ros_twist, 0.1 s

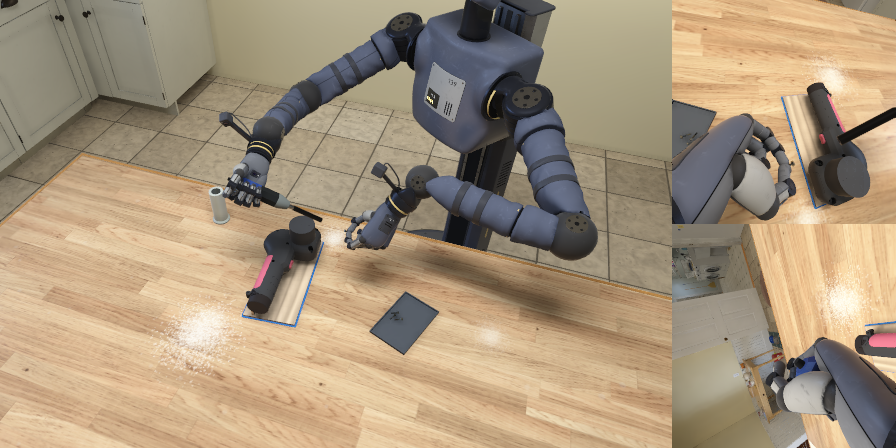R 729 77 310, 37 87 33, 66 1 -75, 0, tips 37 64 102, 20 37 70, 6 36 70, -10 34 69, -23 32 67. L 509 152 142, 27 -71 -65, -69 -61 39, 0, tips 18 -39 107, 19 -51 109, 7 -45 63, -10 -43 56, -22 -42 51. Base. Camera 992 856 1016, -38 -60 -70, -84 53 0

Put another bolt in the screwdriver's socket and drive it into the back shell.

right_twist: {linear: {x: -0.072, y: 0.047, z: -0.065}, angular: {x: -0.01, y: 0.11, z: -0.08}}
right_gripper: {position: 0.000}
right_thumb: {thumb_x: 0.000, thumb_y: 0.000, thumb_z: 0.000}
right_index: {index_x: 0.000, index_y: 0.000, index_z: 0.000}
right_middle: {middle_x: 0.000, middle_y: 0.000, middle_z: 0.000}
right_ring: {ring_x: 0.000, ring_y: 0.000, ring_z: 0.000}
right_little: {little_x: 0.000, little_y: 0.000, little_z: 0.000}
left_twist: {linear: {x: 0.000, y: 0.000, z: 0.000}, angular: {x: 0.00, y: 0.00, z: 0.00}}
left_gripper: {position: 0.000}
left_thumb: {thumb_x: -0.011, thumb_y: -0.008, thumb_z: 0.001}
left_index: {index_x: 0.000, index_y: 0.000, index_z: 0.000}
left_middle: {middle_x: 0.000, middle_y: 0.000, middle_z: 0.000}
left_ring: {ring_x: 0.000, ring_y: 0.000, ring_z: 0.000}
left_little: {little_x: 0.000, little_y: 0.000, little_z: 0.000}
cmd_vel: {linear: {x: 0.000, y: 0.000}, angular: {z: 0.00}}
